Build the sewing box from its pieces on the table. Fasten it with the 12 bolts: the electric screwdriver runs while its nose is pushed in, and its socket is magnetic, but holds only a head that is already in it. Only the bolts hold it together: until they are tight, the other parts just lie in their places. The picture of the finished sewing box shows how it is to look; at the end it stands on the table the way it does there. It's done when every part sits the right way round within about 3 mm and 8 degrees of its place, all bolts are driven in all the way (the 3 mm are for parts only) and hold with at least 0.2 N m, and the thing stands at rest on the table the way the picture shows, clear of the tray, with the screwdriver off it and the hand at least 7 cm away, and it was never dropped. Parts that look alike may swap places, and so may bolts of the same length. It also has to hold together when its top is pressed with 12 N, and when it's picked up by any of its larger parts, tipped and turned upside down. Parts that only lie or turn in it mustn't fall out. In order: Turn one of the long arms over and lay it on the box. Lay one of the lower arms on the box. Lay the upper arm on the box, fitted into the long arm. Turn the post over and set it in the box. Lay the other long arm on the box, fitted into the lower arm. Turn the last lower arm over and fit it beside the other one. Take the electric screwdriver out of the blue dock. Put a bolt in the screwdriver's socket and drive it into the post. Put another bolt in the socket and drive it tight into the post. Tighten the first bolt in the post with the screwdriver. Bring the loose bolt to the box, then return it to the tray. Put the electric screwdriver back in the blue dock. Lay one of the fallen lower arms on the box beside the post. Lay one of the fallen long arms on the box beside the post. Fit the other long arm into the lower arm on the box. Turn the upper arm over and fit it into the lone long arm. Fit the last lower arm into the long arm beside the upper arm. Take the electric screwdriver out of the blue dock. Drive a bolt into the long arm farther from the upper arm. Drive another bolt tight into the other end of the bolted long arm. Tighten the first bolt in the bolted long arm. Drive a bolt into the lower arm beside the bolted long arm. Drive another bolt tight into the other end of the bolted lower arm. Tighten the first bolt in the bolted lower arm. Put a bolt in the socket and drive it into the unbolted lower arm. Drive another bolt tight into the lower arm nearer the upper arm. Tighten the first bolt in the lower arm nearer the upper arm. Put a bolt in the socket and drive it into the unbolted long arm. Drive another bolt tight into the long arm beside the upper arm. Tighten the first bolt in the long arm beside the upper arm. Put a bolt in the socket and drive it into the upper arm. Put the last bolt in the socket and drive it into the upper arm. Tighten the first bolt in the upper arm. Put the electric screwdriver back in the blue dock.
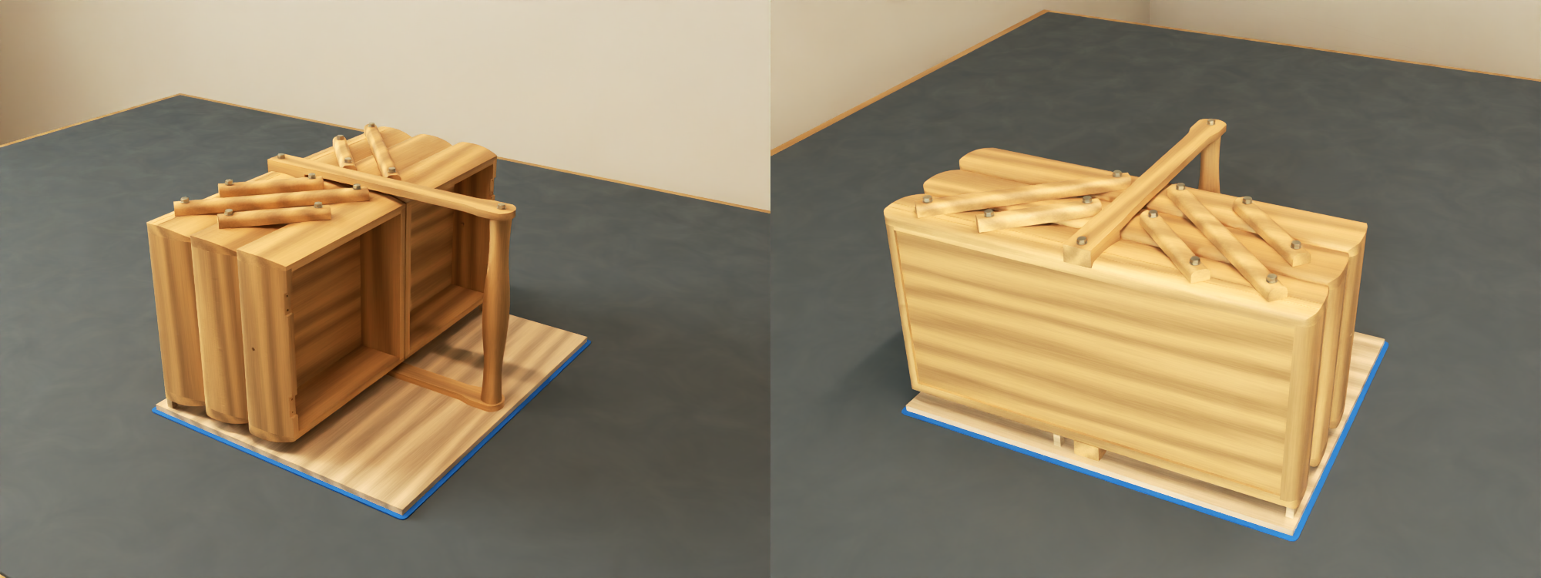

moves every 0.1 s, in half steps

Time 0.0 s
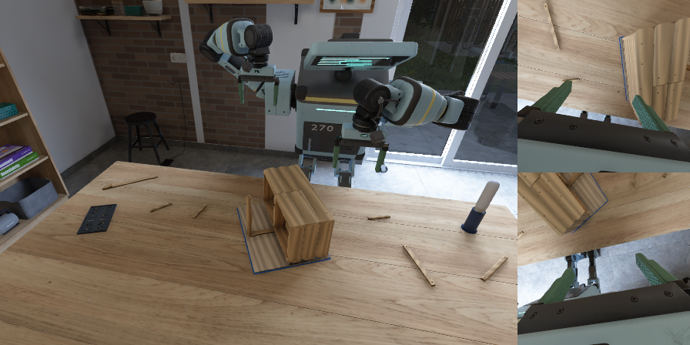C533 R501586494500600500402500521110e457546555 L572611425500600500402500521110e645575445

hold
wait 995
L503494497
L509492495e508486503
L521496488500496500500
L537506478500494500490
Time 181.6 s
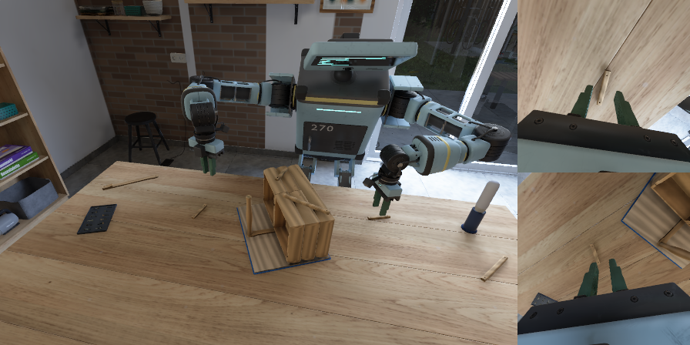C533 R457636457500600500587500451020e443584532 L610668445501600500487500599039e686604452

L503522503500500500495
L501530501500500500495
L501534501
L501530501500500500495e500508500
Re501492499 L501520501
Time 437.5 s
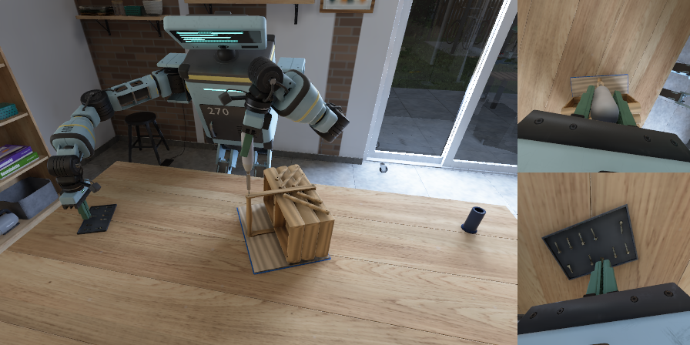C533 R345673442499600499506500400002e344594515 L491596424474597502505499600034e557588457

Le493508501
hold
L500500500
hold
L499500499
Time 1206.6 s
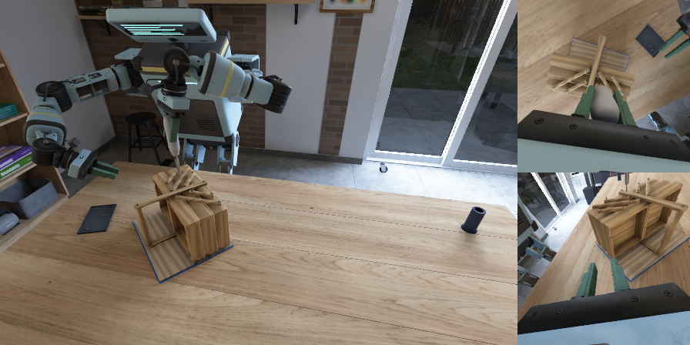C533 R376636456585551515518499402026e303586518 L436593438480597485440500580033e513570470

R476514507495476530500 L521512493
R476514504494478528497 L507510499
R474516502491478528500
R477516502491476528497
R477518502491476528500
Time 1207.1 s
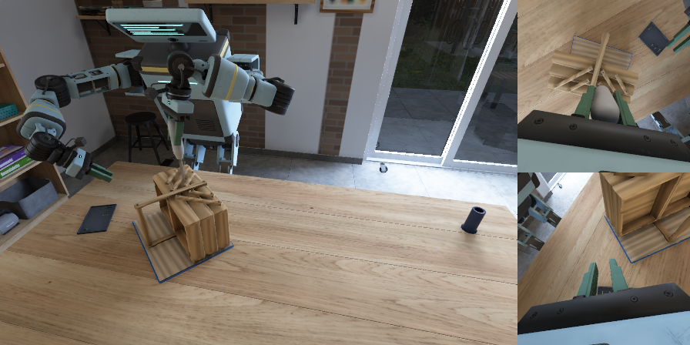C533 R370640457564572526539500408022e309579512 L438595437480597485440500580033e516572471

R479518501488476528497
R479518501487476527500
R480518500487478527496
R480520500485478525500
R482520498483476525500
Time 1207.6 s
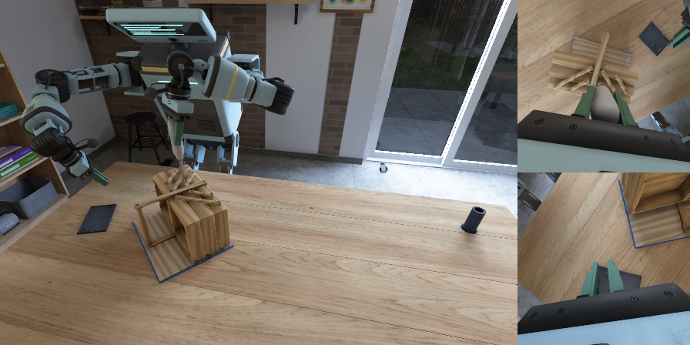C533 R364645457538589526558500419015e313574509 L438595437480597485440500580033e516572471

R483522500483476525500
R484522498481476524497
R484522498480478522500
R485520495480478522500e506476497
R486520497478476521500 Le500498500
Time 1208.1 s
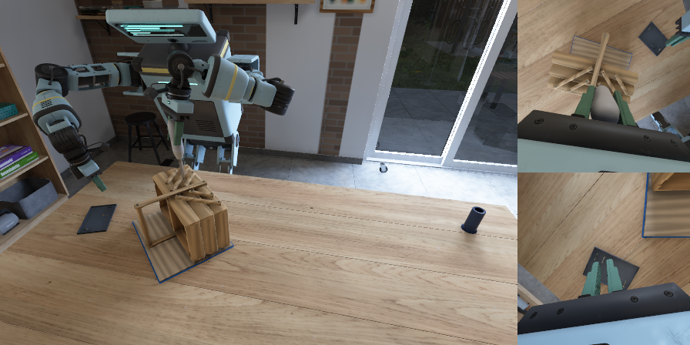C533 R359652456513598514575500434012e314568508 L438595437480597485440500580033e516572470

R489520497480476519500 L500498500
R490514493480476517500
R492522497484472512500
R494512497487468507500
R494510500494466503500
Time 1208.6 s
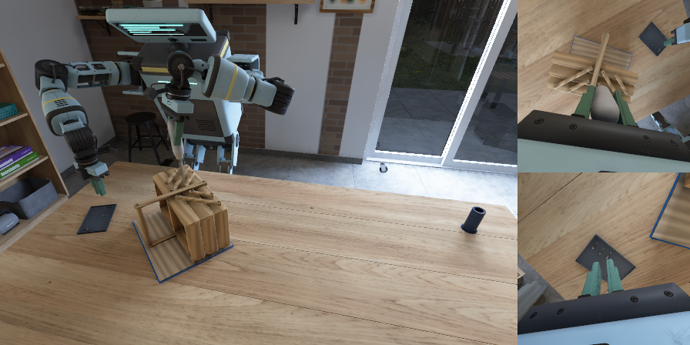C533 R357656454500600500590500456012e315565508 L438595437480597485440500580033e516572470

R497508500499464501500
R497508500499464501500
R497508500500464500500
R499508501500462500500
R499508501500462500500
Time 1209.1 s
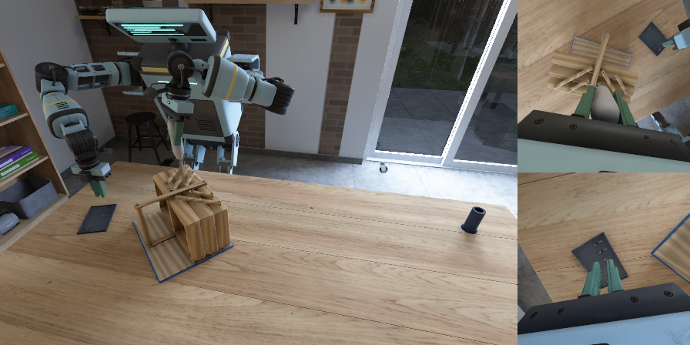C533 R356658454499600500600501490012e314568508 L438595437480597485440500580033e516572471

R497506500499464499500
R497506500500462500500
R497508500500462500500
R499508501500464500500
R497508500500464500500
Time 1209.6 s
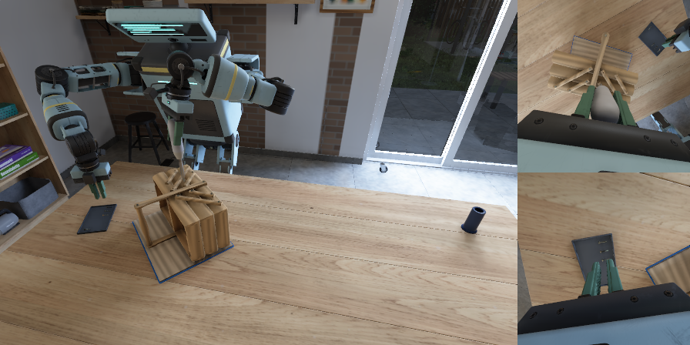C533 R356660454500600499597500525012e313570509 L438595437480597485440500580033e516572470

R497508500500462500500
R497508500500462500500
R499508501500462500500
R499508501500462500500e501500499
R497506500500464500500
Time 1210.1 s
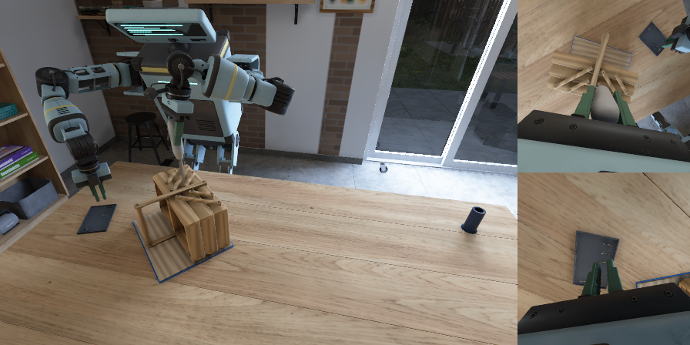C533 R355663454500600500581500558012e313572509 L438595437480597485440500580033e516572470

R499506499500464500500
R497508500500462500500
R497508500500462500500
R499508501500464500500
R499508501500464500500
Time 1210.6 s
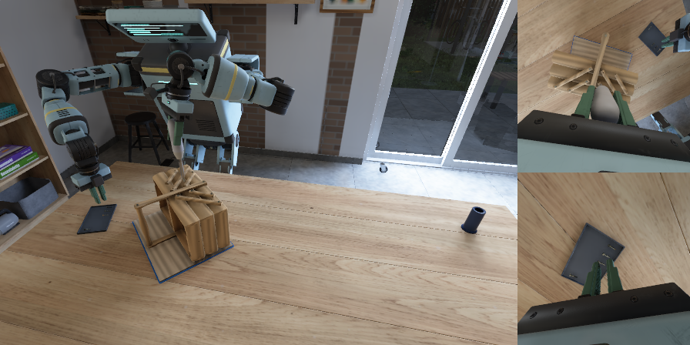C533 R354665454500600500556500583012e313574509 L438595437480597485440500580033e516572470

R499506501500462500500
R497506500500462500500
R497508500500462500500
R497508500500462500500
R499508501500464500500
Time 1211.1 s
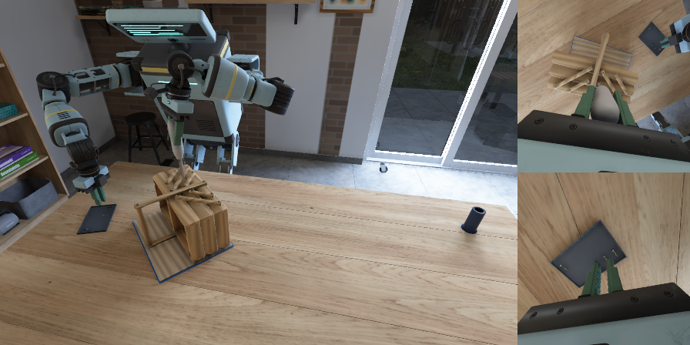C533 R354667454500600500523501597012e313576509 L438595437480597485440500580033e516572470

R499508501500464500500e501502499
R497508500500464500500
R497508500500466500500
R499514501500470500500
R497516500500478500500
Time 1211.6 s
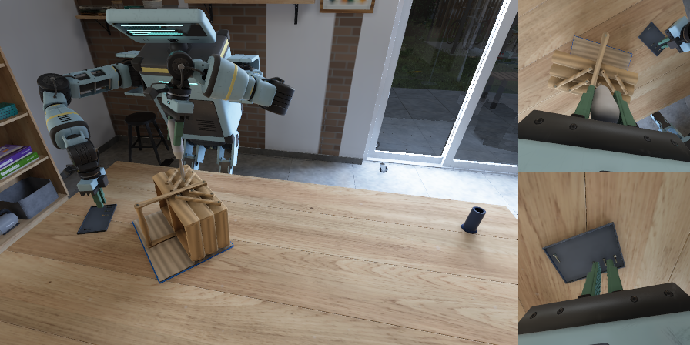C533 R354670454500600500491500600012e313577509 L438595437480597485440500580033e516572470

R500514500500486500500
R500512500
R500508500
hold
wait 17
R501500501
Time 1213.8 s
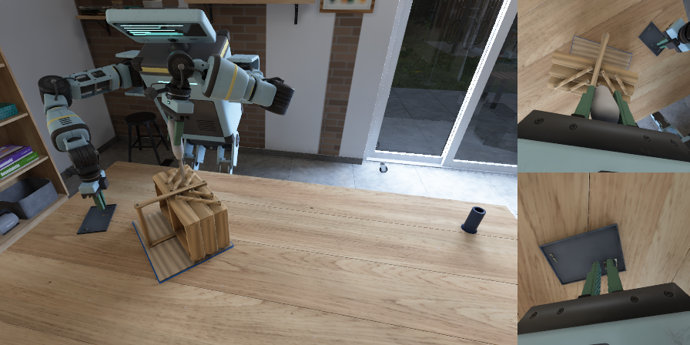C533 R353672454500600500487500599012e313579508 L438595437480597485440500580033e516572470

R504502501
R507504502
R507506502
R508508500
R508508500
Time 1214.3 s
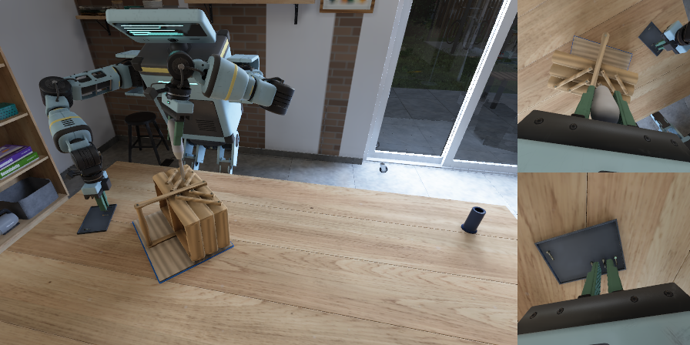C533 R355673454500600500487500599012e314580508 L438595437480597485440500580033e516572470

R507506502
R507506502500498500500
R508508503
R507508502
R506508500
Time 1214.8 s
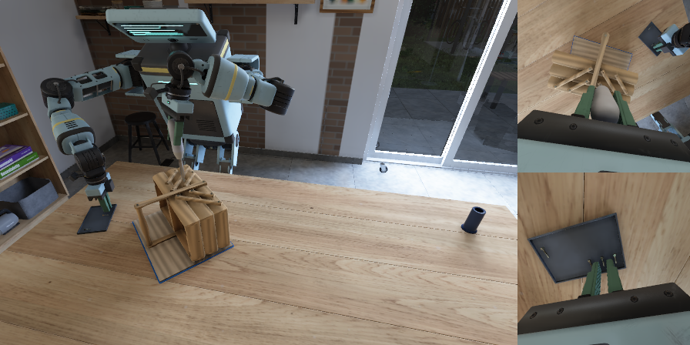C533 R357675455500600500487500599012e315581507 L438595437480597485440500580033e516572470

R503508500
R503508500
R500508500
R500506500
R500504500
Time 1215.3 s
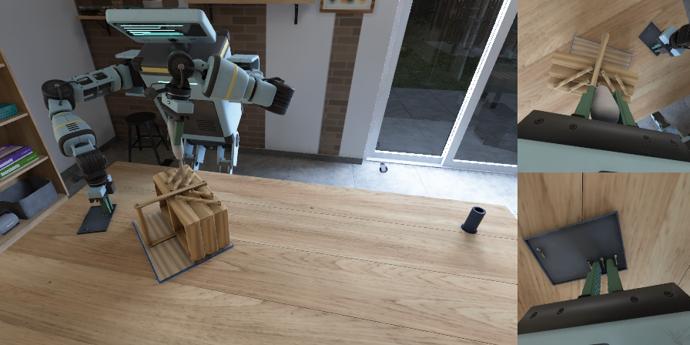C533 R358677455500600500486500599012e316582506 L438595437480597485440500580033e516572470

R500504500
R500504500
hold
R500500500
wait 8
R501500501500500500497
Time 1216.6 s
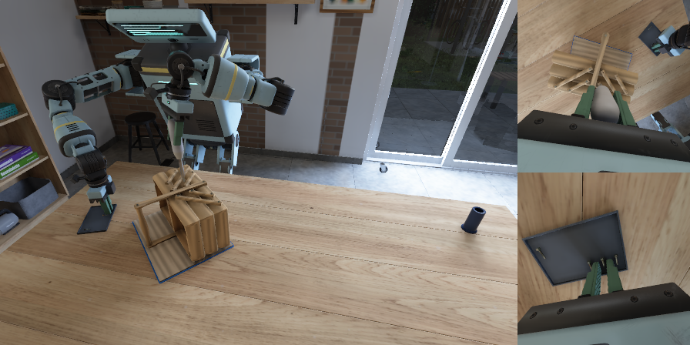C533 R358678454500600500486500599011e316583506 L438595437480597485440500580033e516572470

hold
R500500500500500500497
hold
R500500500500500500497
R500496500
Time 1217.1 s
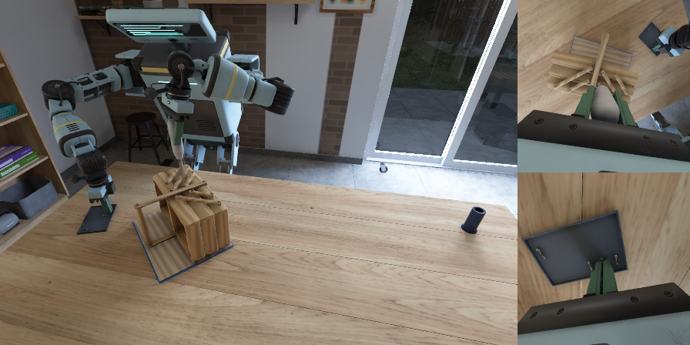C533 R358678454500600500486500599001e316583506 L438595437480597485440500580033e516572470

R500492500
R500488500500500500507
R500484503
R499484501
R500484500
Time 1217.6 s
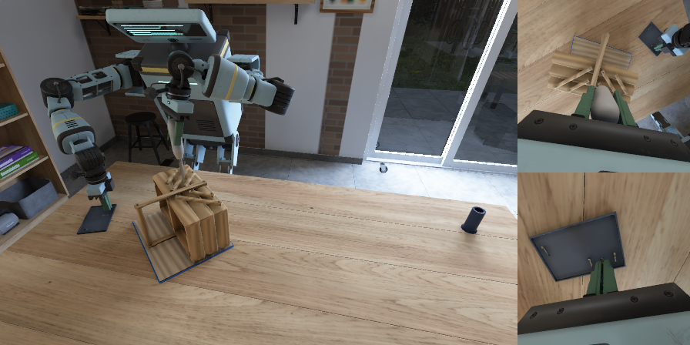C533 R358674455500600500486500599002e315581507 L438595437480597485440500580033e516572470

hold
hold
R500500500
hold
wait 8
Le496510499
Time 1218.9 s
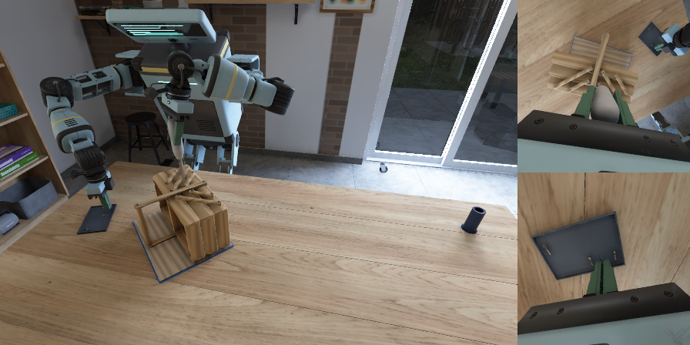C533 R358673455500600500486500599002e315580507 L438595437480597485440500580033e516572470

Le489528494
Le482540493
Le476546492
Le475542494
Le473544495
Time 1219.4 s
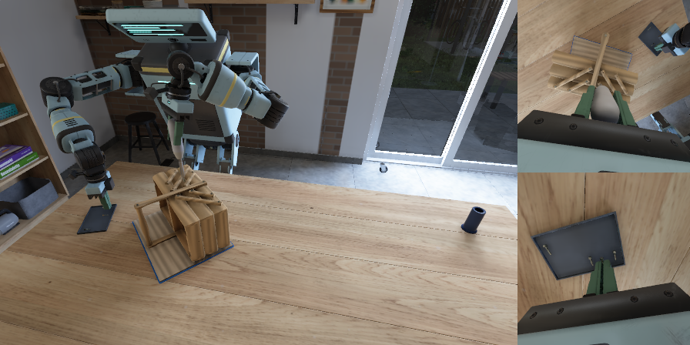C533 R358673455500600500486500599002e315580507 L438595437480597485440500580033e511582469

Le470544495
Le472536497
hold
hold
hold
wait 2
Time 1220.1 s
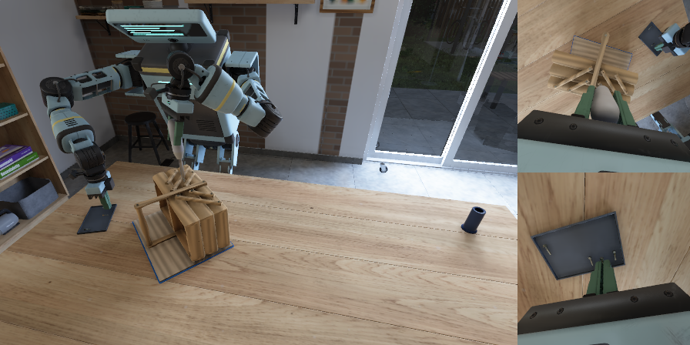C533 R358673455500600500486500599002e315580507 L438595437480597485440500580033e506589468

hold
hold
hold
hold
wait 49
L503502503
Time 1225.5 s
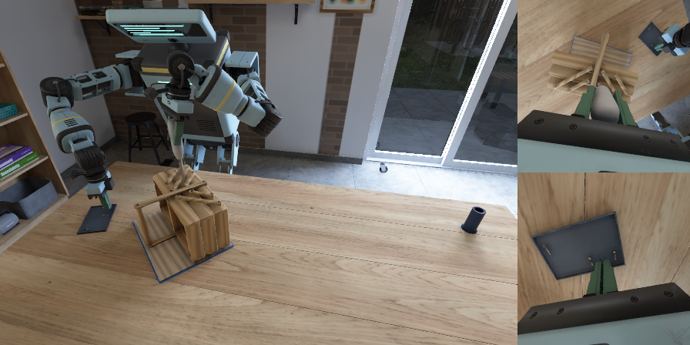C533 R358673455500600500486500599002e315580507 L438595437480597485440500580033e506589468

L507506504
L507506504
L503504503
hold
L500500500
hold
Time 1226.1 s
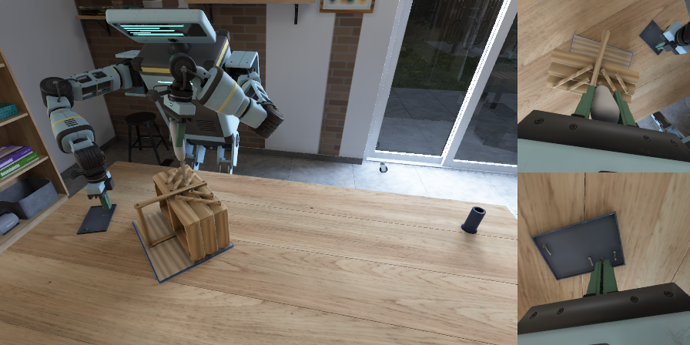C533 R358673455500600500486500599002e315580507 L439597438480597485440500580033e507590468

hold
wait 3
L500500500
hold
L500502500
L500502500
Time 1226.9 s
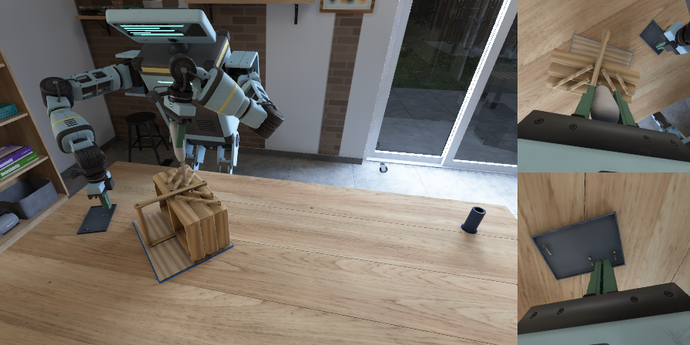C533 R358673455500600500486500599002e315580507 L439598438480597485440500580033e507591469

L499502499
L499502499
hold
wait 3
L499500499
hold
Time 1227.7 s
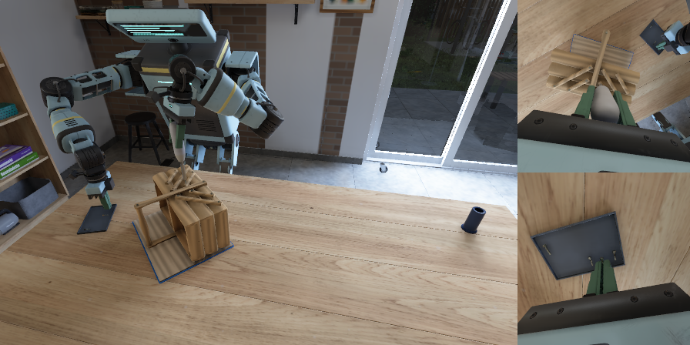C533 R358673455500600500486500599002e315580507 L439598438480597485440500580033e507591468

L500500500
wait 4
L500502500
hold
L500500500
hold
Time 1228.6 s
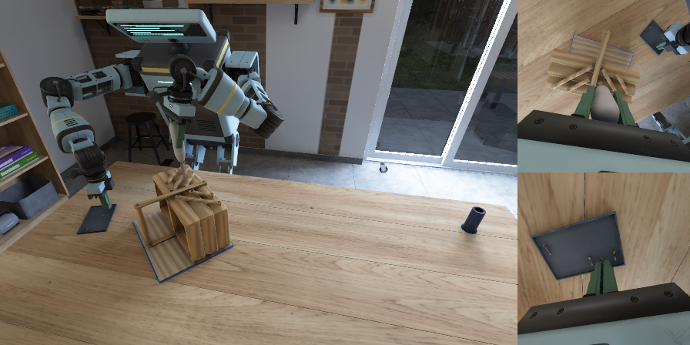C533 R358673455500600500486500599002e315580507 L439598438480597485440500580033e507591469

hold
hold
hold
hold
Le494508500
hold
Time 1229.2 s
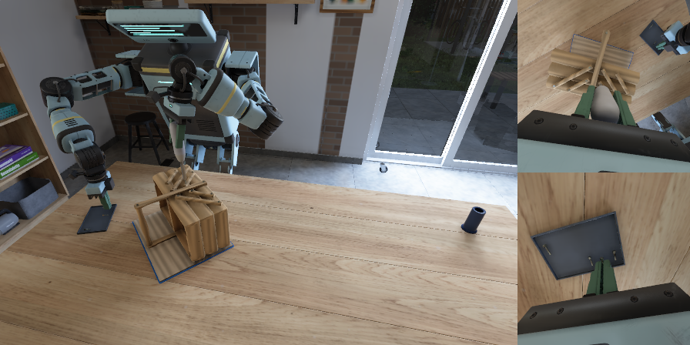C533 R358673455500600500486500599002e315580507 L439598438480597485440500580033e507591468

hold
hold
L500496500
L501494501
hold
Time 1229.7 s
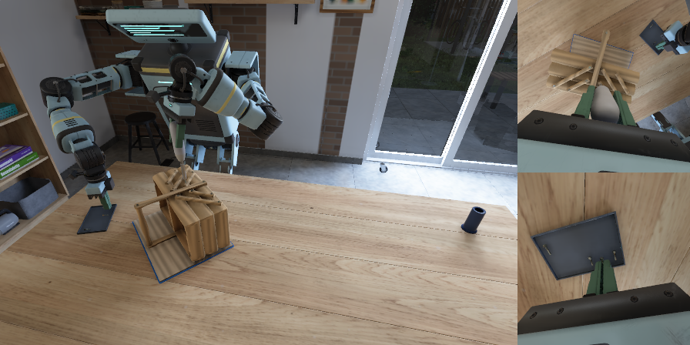C533 R358673455500600500486500599002e315580507 L439597438480597485440500580033e506592468

L500498500
L500500500
L500502500
L500502500
L500502500
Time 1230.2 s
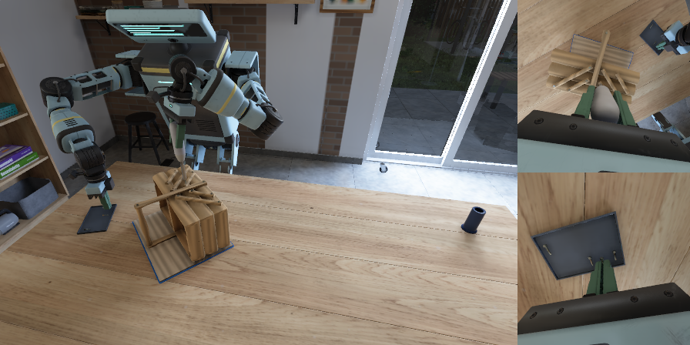C533 R358673455500600500486500599002e315580507 L439598438480597485440500580033e506592468

L500504500
hold
L500502500
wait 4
L500500500
hold
hold
hold
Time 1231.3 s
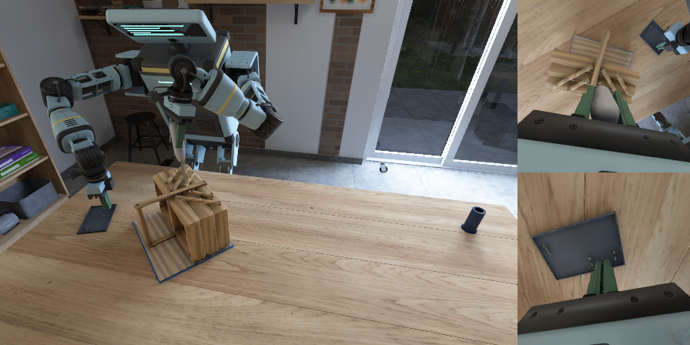C533 R358673455500600500486500599002e315580507 L439598438480597485440500580033e506592468

hold
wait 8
L499498501
L497494500
hold
L500498500
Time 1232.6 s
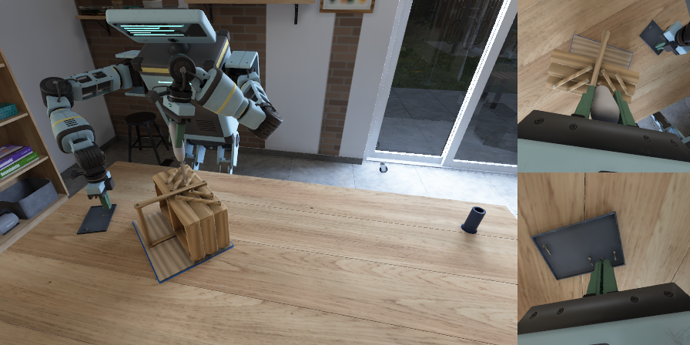C533 R358673455500600500486500599002e315580507 L439597438480597485440500580033e506591468

L501502501
L500502500
L500502500
L500502500
L500502500
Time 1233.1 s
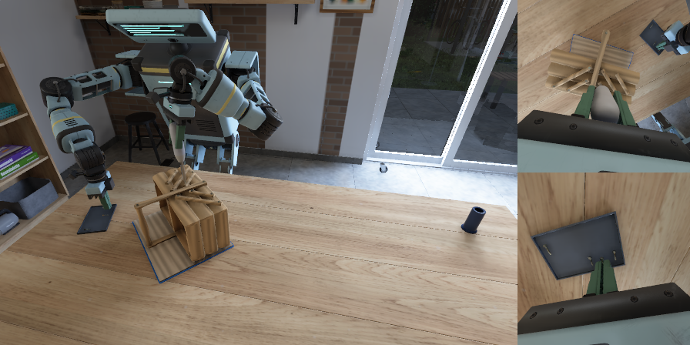C533 R358673455500600500486500599002e315580507 L439598438480597485440500580033e506592468

L500502500
L501502501
L501502501
L500502500
L500502500
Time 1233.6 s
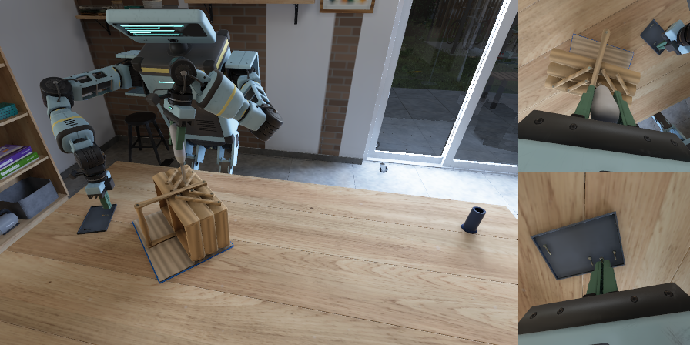C533 R358673455500600500486500599002e315580507 L439599438480597485440500580033e507593469

L499502501
L499502501
L500502500
L501502501
L501502501
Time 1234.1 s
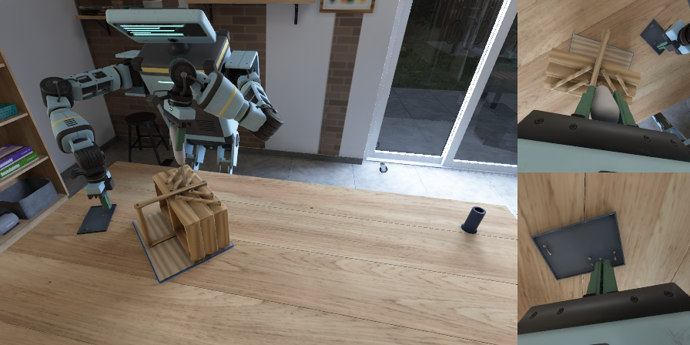C533 R358673455500600500486500599002e315580507 L438600438480597485440500580033e507593469

hold
hold
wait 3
Le493508501
hold
hold
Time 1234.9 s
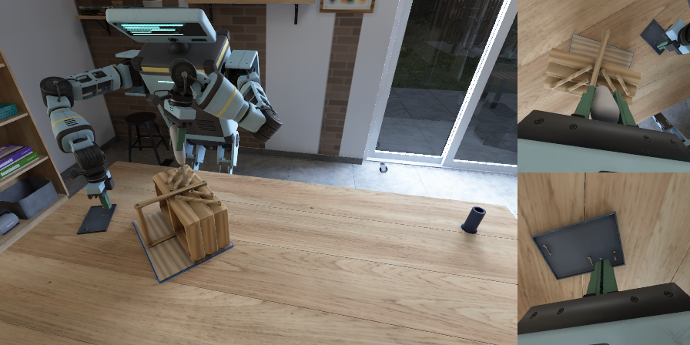C533 R358673455500600500486500599002e315580507 L439600438480597485440500580033e506594469

hold
L501502499
L501500499
L501500499
L501500499
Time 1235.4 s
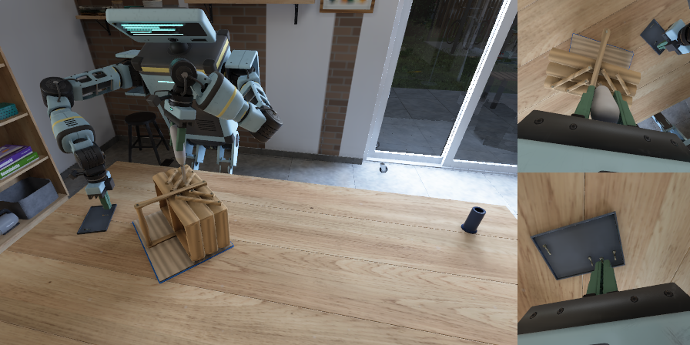C533 R358673455500600500486500599002e315580507 L439600438480597485440500580033e506594469

L501498499
L503498497
L503498500
L503500503
L501500504
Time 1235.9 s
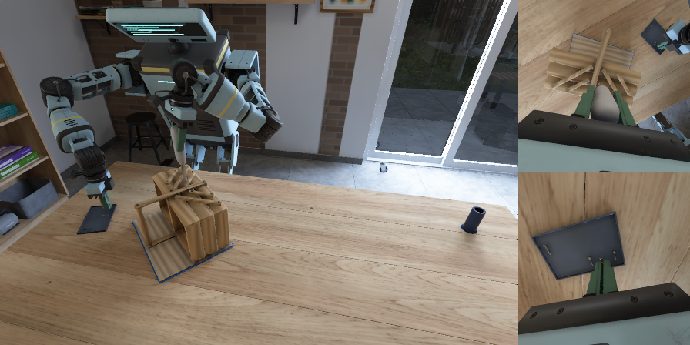C533 R358673455500600500486500599002e315580507 L439600438480597485440500580033e507594469

L499502504
L496500501
hold
L499502499
L499500499
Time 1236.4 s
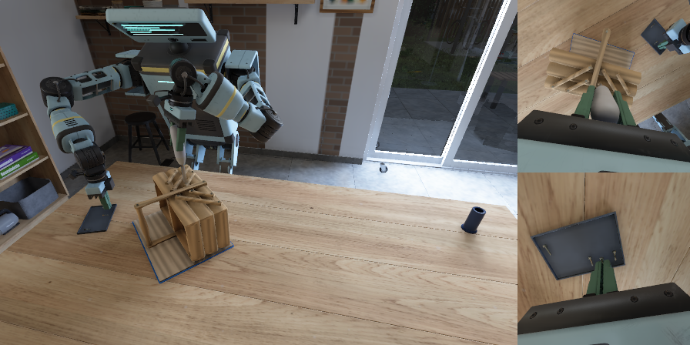C533 R358673455500600500486500599002e315580507 L439600438480597485440500580033e506594469

L500500497
hold
L501500499
L503500500
hold
